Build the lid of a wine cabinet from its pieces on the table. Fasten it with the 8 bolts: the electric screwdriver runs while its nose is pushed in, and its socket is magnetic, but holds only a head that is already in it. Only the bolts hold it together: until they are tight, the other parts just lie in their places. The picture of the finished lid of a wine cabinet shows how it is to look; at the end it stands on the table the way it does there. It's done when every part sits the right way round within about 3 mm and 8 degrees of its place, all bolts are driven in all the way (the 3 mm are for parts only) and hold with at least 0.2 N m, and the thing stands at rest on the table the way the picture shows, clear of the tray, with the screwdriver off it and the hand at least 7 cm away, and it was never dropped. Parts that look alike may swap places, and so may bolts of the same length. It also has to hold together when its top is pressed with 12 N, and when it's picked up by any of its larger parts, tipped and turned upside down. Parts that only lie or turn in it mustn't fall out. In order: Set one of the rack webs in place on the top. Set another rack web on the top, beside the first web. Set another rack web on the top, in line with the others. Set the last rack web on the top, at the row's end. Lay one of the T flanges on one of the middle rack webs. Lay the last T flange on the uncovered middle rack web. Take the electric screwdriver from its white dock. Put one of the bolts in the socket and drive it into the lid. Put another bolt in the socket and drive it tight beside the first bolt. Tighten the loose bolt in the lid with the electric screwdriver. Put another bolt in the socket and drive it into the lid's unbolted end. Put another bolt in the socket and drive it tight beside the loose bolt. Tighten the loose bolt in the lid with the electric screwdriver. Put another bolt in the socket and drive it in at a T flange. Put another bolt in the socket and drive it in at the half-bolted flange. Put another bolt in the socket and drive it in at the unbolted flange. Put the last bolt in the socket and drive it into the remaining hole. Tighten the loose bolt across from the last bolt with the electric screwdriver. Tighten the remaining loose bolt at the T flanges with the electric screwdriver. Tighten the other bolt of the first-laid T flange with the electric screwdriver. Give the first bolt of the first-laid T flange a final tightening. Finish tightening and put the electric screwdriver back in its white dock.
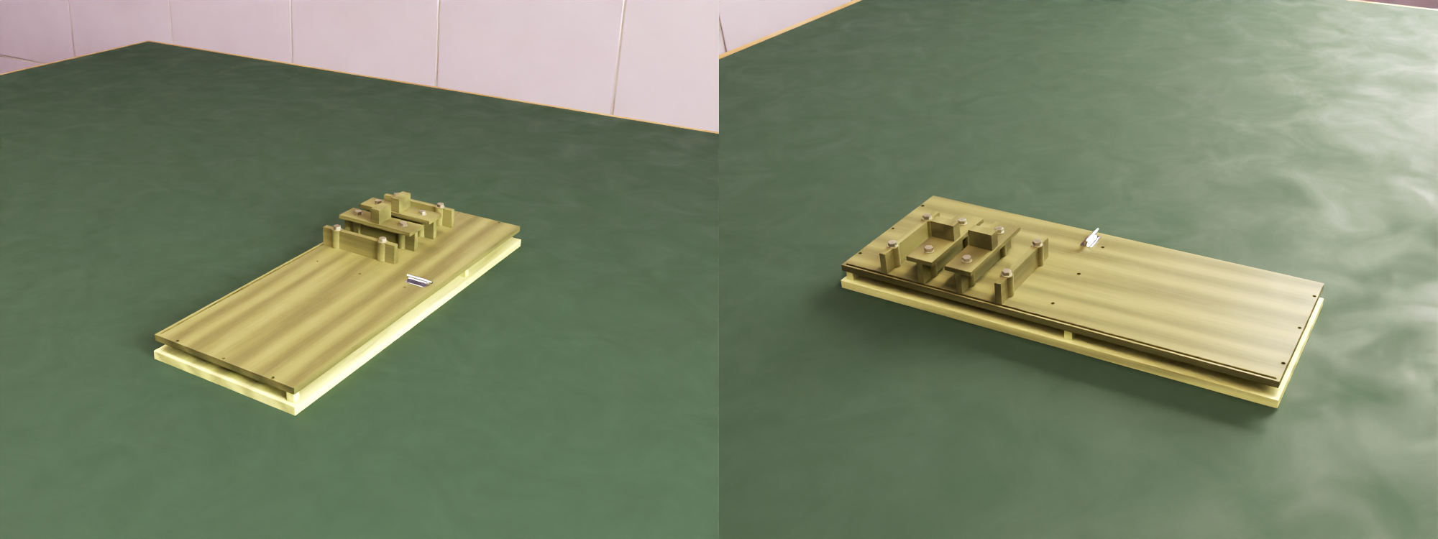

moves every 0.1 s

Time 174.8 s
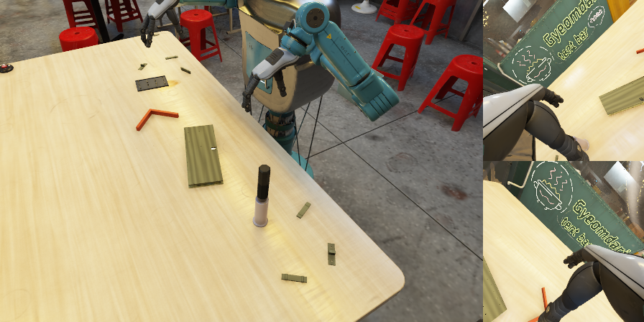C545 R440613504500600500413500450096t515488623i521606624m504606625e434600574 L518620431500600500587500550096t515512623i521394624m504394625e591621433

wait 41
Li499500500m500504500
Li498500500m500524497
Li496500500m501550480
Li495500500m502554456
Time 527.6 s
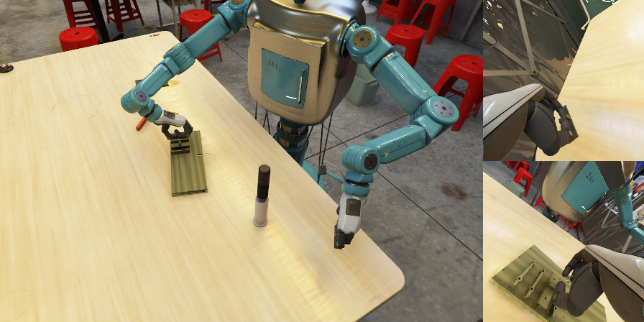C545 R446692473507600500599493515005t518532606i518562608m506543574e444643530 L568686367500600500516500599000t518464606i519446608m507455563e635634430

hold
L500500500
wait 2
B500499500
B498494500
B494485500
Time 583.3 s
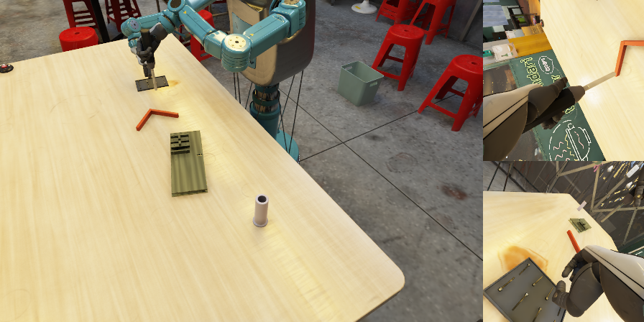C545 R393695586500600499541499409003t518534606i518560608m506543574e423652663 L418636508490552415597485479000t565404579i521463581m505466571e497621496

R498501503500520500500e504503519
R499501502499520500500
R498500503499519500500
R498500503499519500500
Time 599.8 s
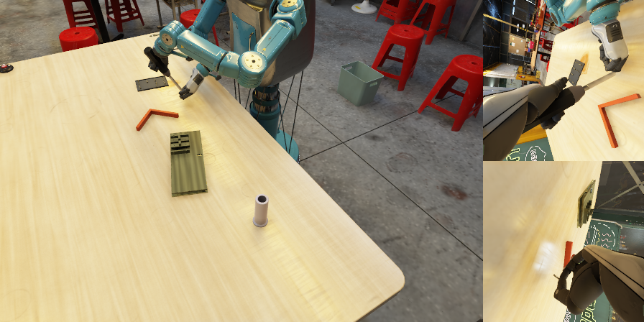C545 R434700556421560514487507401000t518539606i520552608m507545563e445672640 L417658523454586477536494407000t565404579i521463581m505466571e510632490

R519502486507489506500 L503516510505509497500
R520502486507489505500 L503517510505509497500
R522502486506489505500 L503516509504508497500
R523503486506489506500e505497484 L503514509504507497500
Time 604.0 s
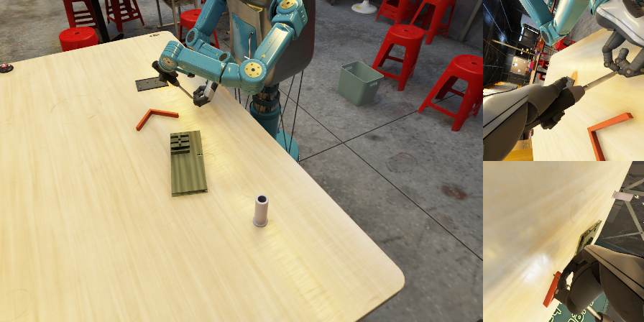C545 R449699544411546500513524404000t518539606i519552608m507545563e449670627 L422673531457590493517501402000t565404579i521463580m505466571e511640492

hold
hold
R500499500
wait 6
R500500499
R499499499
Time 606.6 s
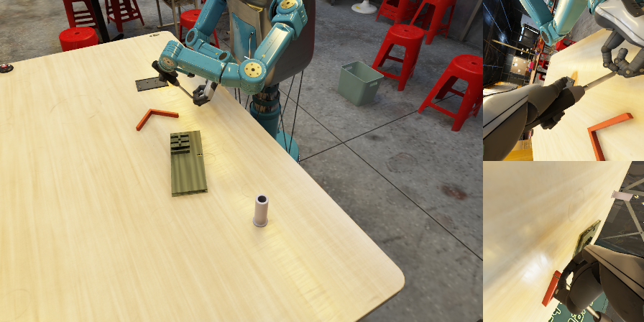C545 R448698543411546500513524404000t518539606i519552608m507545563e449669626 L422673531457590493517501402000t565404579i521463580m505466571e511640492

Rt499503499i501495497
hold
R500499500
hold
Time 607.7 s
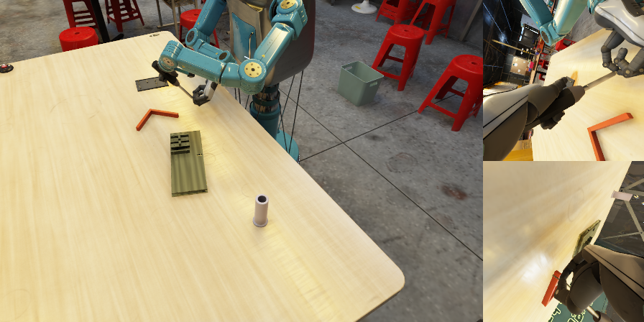C545 R448697543411546500513524404000t518539606i519552608m507545563e449669626 L422673531457590493517501402000t565404579i522463580m505466570e511640493

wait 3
Rt500502499
hold
L501499500500499500500
Rt500503499 L502499500499498500500
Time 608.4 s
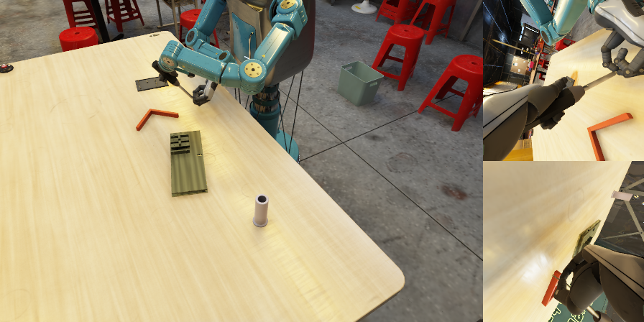C545 R448697543411546500513524404000t518539606i519551608m507545563e449669626 L422673531457590493518501402000t565404579i522463580m505466570e511640492

L502499500499497500500
L503498500498497500500
L504497499498497501500
L505496499498497502500
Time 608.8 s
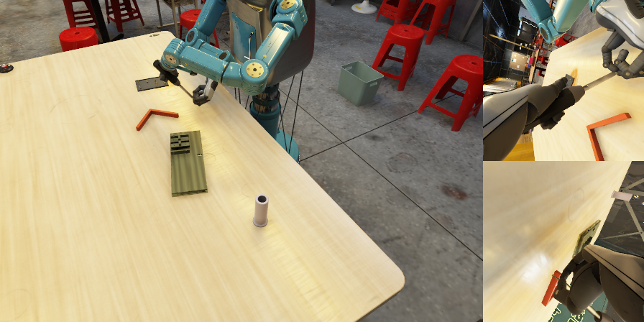C545 R448697543411546500513524404000t518539606i519551608m507545563e449669626 L423672531456589489522498403000t565404579i522463580m505466570e512640491

L506496499497496503500
L506495501497496503500
L506495501497496503500
L505495501497497503500
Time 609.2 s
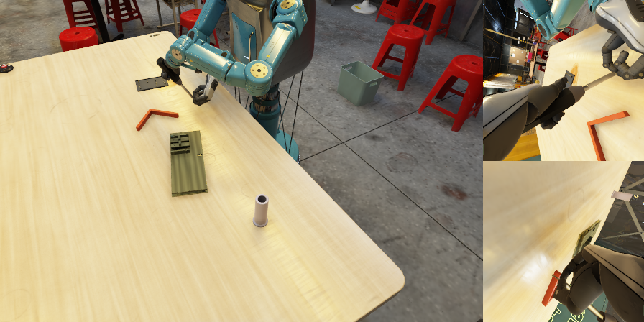C545 R448697543411546500513524404000t518539606i519551608m507545563e449669626 L425670530453586482528495404000t565404579i522463580m505466570e516639489

L505496500497497503500
L505496500497496503500
L505496500497496503500
L504497499496493501500i500500492
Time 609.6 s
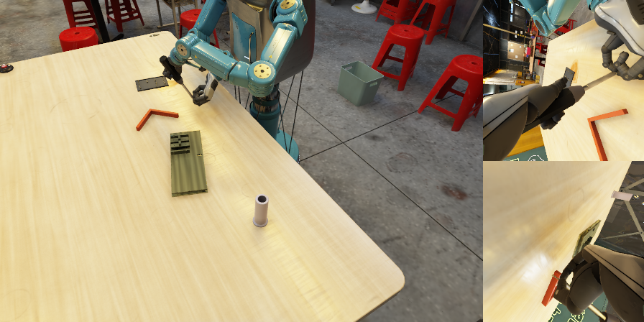C545 R448697543411546500513524404000t518539606i519551608m507545563e449669626 L427669530451583475533492406000t565404579i522463580m505466570e518639488

L503498498495489498500
L503499497495487497500
L504499497494486496500
L504499497494485496500
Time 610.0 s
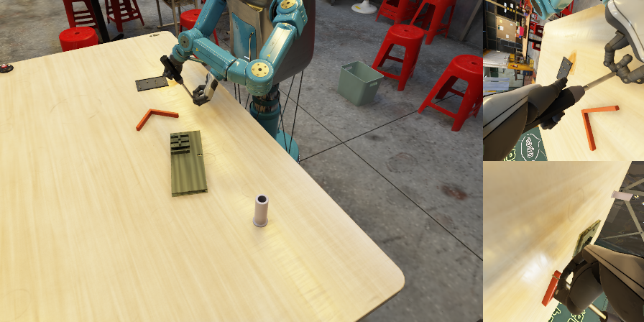C545 R448697543411546500513524404000t518539606i519551608m507545563e449669626 L429669528461583460550483415000t565404579i521463580m505466570e517638489

L504498497494484496500
L504498497494484496500
R500499499 L504498498494484496500
L504498498494485496500
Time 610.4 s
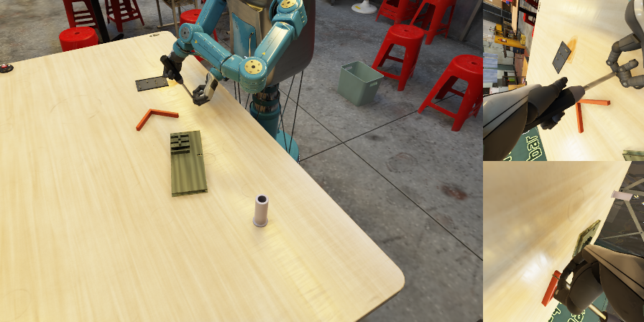C545 R448697543411546500513524404000t518539606i519551608m507545563e449669626 L431668526476580445567473431000t565404579i521463580m505466570e512637491

L504498498494485496500
R500500500 L504498498494484496500
L505498499494484496500
R499499500 L505498499494485496500
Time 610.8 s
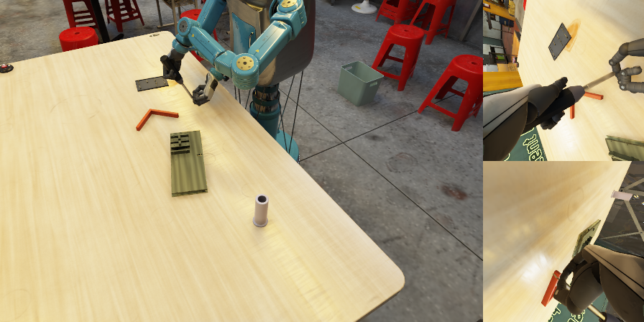C545 R448697543411546500513524404000t518538607i519551607m507545563e449669626 L433668525493575435578463450000t565404579i521463580m505466570e505636495

R500499500 L505497499494485496500
L505498499494485496500
Rt500506497i500497499 L504498500494486496500
L502498500496491498500
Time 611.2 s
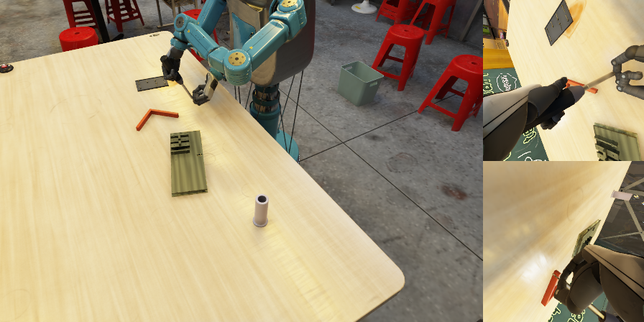C545 R448697543411546500513524404000t518539606i519550607m507545563e449669626 L436667524511569429584455470000t565404579i521463580m505466570e499635499

R500499500 L501499501499496499500
Ri501497498
R499500500
R499500500 L500499501
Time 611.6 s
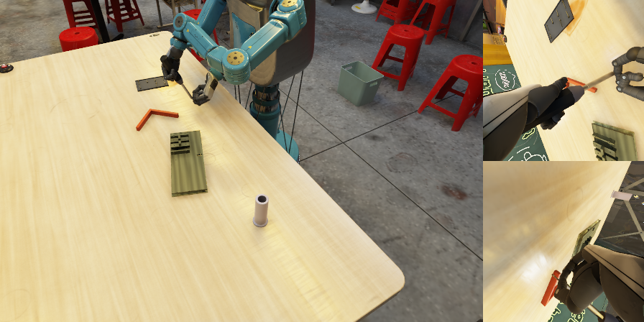C545 R448697543411546500513524404000t518540606i520550607m507545563e449669626 L436667524513569428585455472000t565404579i521463580m505466570e498635500

R499499500
hold
Rt500502498i500500499m500499502
Rt500498499i499505500m500499507
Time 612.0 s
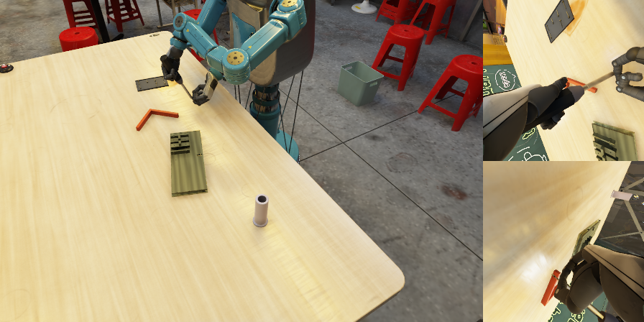C545 R448697543411546500513524404000t518540606i520550607m507544564e448669626 L436667524513569428585455472000t565404579i521463580m505466570e498635500

Rt500494501i499509501
Ri499509501m500500506
Rt499494501i499506501m500500506
hold
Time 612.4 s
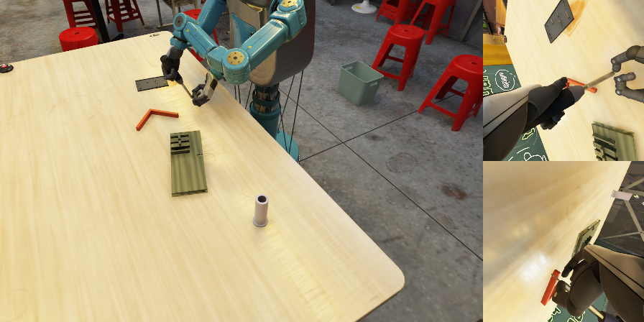C545 R448697543411546500513524404003t518534607i519560608m507544573e448669626 L436667524513569429585455472000t565404579i521463580m505466570e498635500

hold
Rt500501500
Rt500501500
hold
R501500500 L499498500
R502499500 L499497499
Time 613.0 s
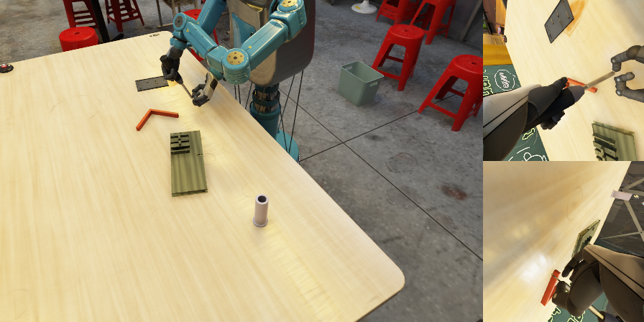C545 R448697543411546500513524404004t518533607i518560608m507544574e448669626 L436667524513569429585455472000t565404579i521463580m505466570e498635500

R505498500 L498494499
R507497500 L498492499501500500500
R509497500 L497491499
R510496500 L496490498
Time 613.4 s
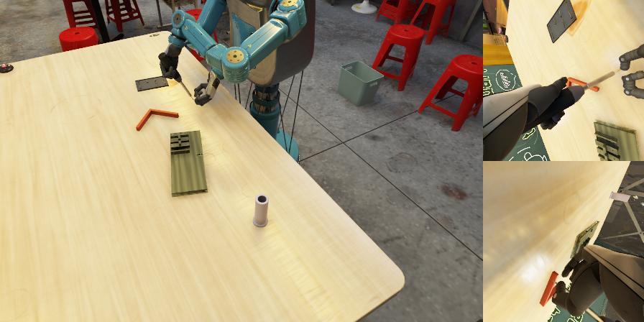C545 R451695543411546500513524404004t518533607i518560608m507544574e450669625 L435664523513569429585455471000t565404579i521463580m505466570e497634500

R508497500 L496491498
R506498500 L497492498
hold
hold
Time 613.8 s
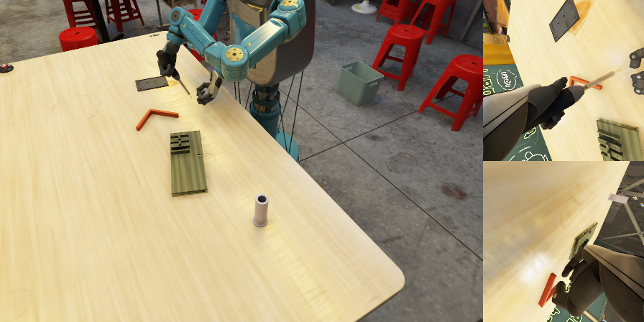C545 R453695543411546500513524404004t518533607i518560608m507544574e451670624 L434661523513569429585455471000t565404579i521463580m505466570e496632500

hold
hold
hold
hold
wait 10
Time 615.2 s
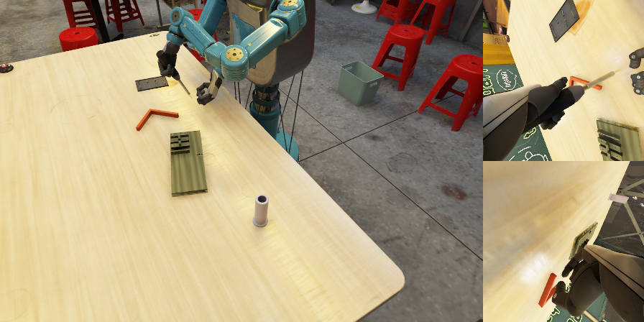C545 R453695543411546500513524404004t518533607i518560608m507544574e451670624 L434661522513569429585455471000t565404579i521463580m505466570e496632500

hold
hold
hold
hold
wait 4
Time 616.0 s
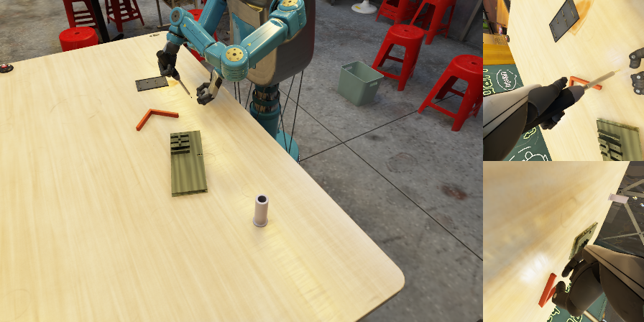C545 R453695543411546500513524404004t518533607i518560608m507544574e451670624 L434661523513569429585455471000t565404579i521463580m505466570e496632500

hold
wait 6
R500496501 L498496499
R500489501500501500500 L496489498501501501500
R497483502498504498500 L493481492500503503500
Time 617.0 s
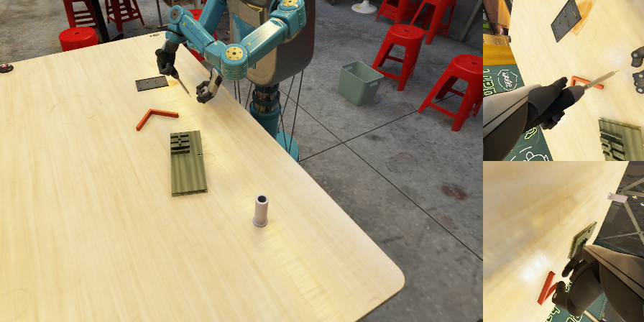C545 R453692543411546501512524404004t518533607i518560608m507544574e451669624 L433659522511569429585456470000t565404579i521463580m505466570e496631500

R493481505495508494500 L492475482499507505500
R488483510492512492500 L493474471499510507500
R485487513491514491500 L496478461499511508500
R482490516491515491500 L499482454498511509500e536492472
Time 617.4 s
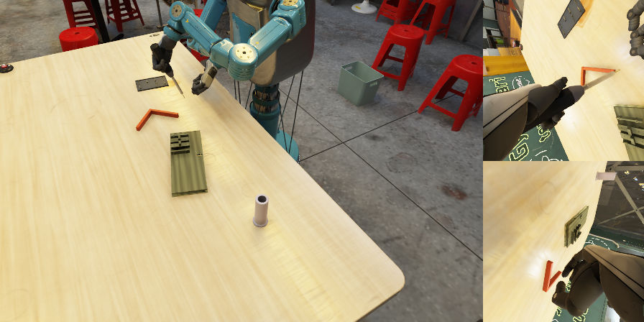C545 R448686548419557509497513401004t518533607i518560608m507544574e450670625 L429649509495568427584463460000t565404579i521463580m505466570e503627493

R479493518491515491500 L500486451498511508500
R477495520491514491500e492503517 L501488451498511508500
R474496521491514491500 L502493450499510508500
R473497522491514491500 L503496449499510508500
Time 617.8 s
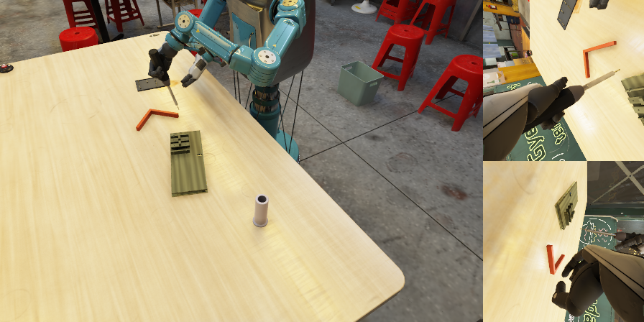C545 R438684557430570517478501402004t518533607i518560608m507544574e448671633 L429646488476564427581471448000t565404579i521463580m505466570e519626483

R474499523491514491500 L504498448499511508500
R474499524491514491500 L505500449498511508500
R473500524491514491500 L506503450498511508500
R472502525492514491500 L506507454498511508500
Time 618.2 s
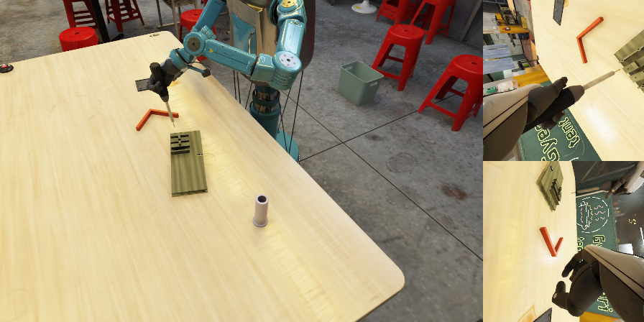C545 R428684566444581519459493409004t518533607i518560608m507544574e446673642 L431646467458558430574478437000t565404579i521464579m505466570e535626479

R472504525492514491500 L506511460498511508500
R472505525491514491500 L506515470499510507500
R473506525491514491500e498501525 L505519482499508506500
R473506525491515491500 L503520492499505504500
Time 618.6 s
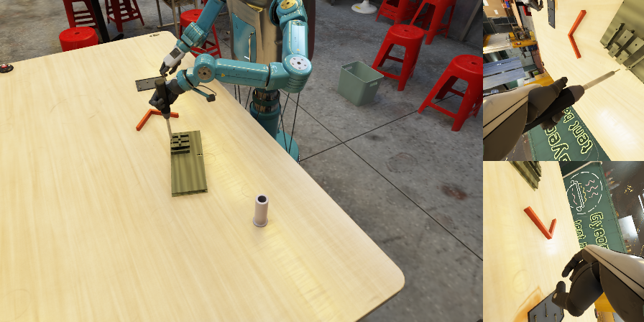C545 R417687577460590518440490421004t518533607i518560608m507544574e446675653 L432653456444552436567484428000t565404579i521464579m505466570e544629478

R473505525491515491500 L502517498
R474506525491514491500 L501511501
R475507524491513491500
R476509523491514491500
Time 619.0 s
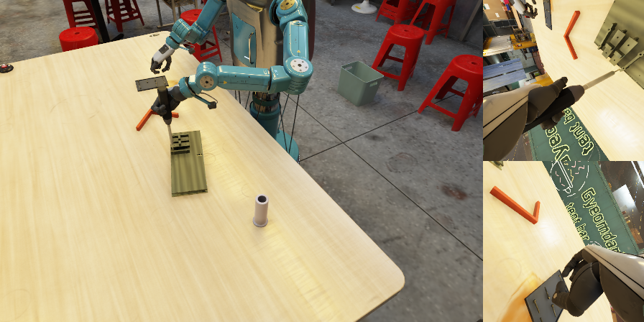C545 R406690587476596513424490436004t518533607i518560608m507544574e447675661 L433657456443551436567484427000t565404579i521464579m505466570e545631479

R477511521491514491500 L500499500
R479513519491514491500
R481515517491514491500
R485517514492513492500
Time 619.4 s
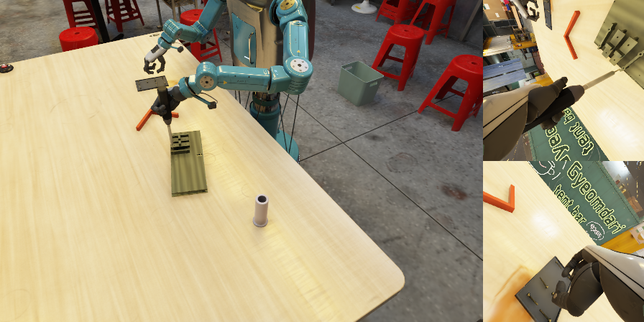C545 R398696594491600503412494454004t518533607i518560608m507544574e449676667 L433657456443551436567484427000t565404579i521464579m505466570e545630479

R490517508494510493500
R495514504496507496500
R498507501498503498500
hold
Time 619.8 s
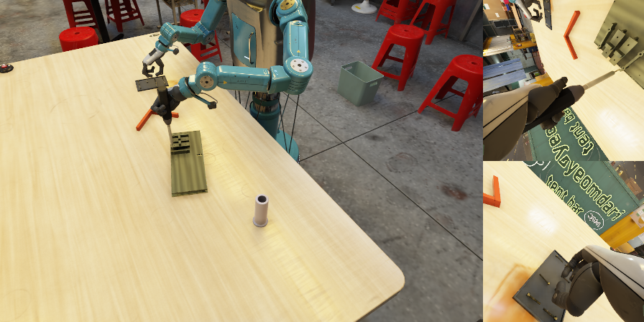C545 R397701595497600499408497461004t518533607i518560608m507544574e452677667 L433657456443551436567484428000t565404579i521464579m505466570e545630479

hold
hold
hold
hold
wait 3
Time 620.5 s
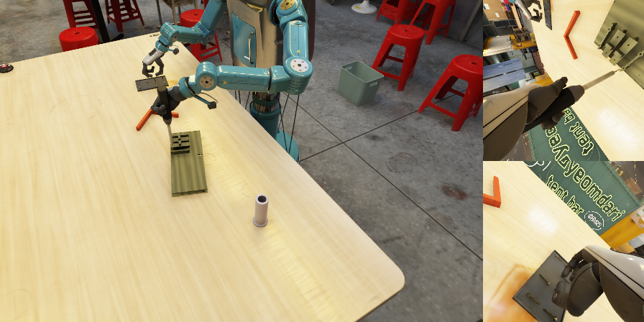C545 R397700595497600499408497461004t518533607i518560608m507544574e451677667 L433657456443551436567484428000t565404579i521464579m505466570e545630479

hold
hold
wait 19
L501500501
L503502500e503497499
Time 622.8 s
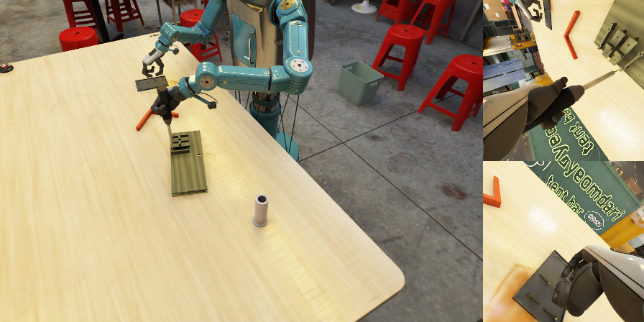C545 R397700595497600499408497461004t518533607i518560608m507544574e451677667 L433657456443551436567484427000t565404579i521464579m505466570e545631479

L503503500
L502503500
L501503501i500501492
L501502500
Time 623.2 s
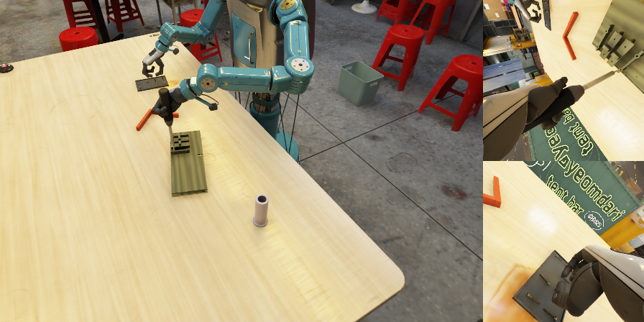C545 R397700595497600499408497461004t518533607i518560608m507544574e451677667 L433659456443551436567484427000t565404579i521464579m505466570e546630479

L501501500
L501501500m500497492
L501501500
hold
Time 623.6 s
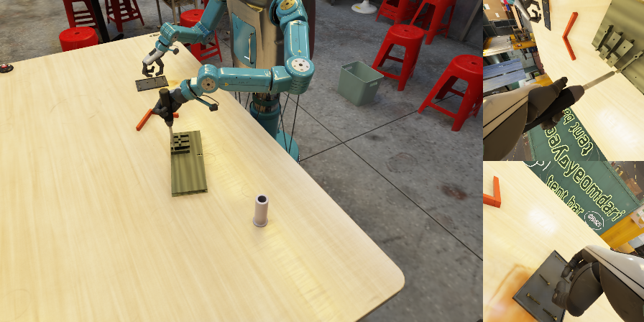C545 R397700595497600499408497461004t518533607i518560608m507544574e451677667 L434659456443551436567484427000t565404579i521464579m505466570e546630479

L500501500
hold
hold
L500501500
hold
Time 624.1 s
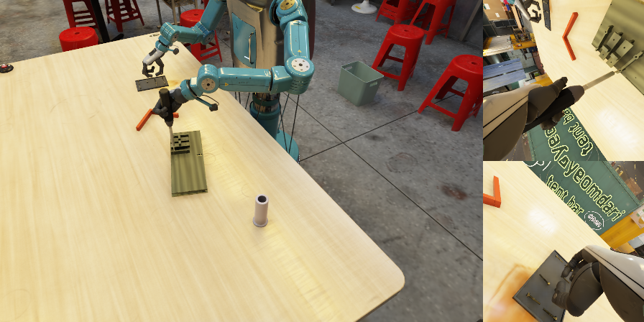C545 R397700595497600499408497461004t518533607i518560608m507544574e451677667 L434659456443551436567484427000t565404579i521464579m505467570e546630479

L500499499
L500498499
Lm500497491
hold
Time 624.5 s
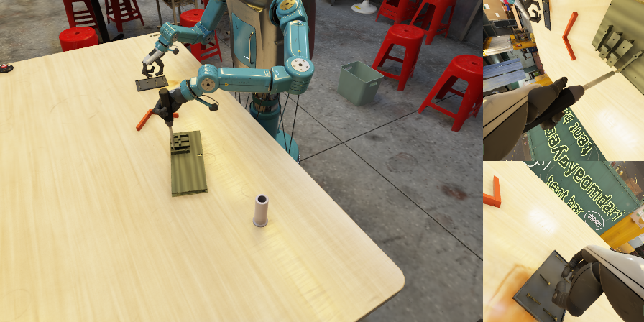C545 R397700595497600499408497461004t518533607i518560608m507544574e451677667 L434659455443551436567484427000t565404579i521464579m505467569e546630479

hold
L500499500
L500501501
hold
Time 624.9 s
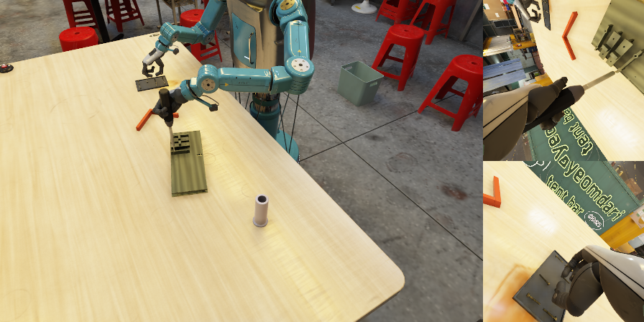C545 R397700595497600499408497461004t518533607i518560608m507544574e451677667 L434659455443551436567484428000t565404579i521464579m505467569e546630479

hold
L500501500
hold
Li501500492
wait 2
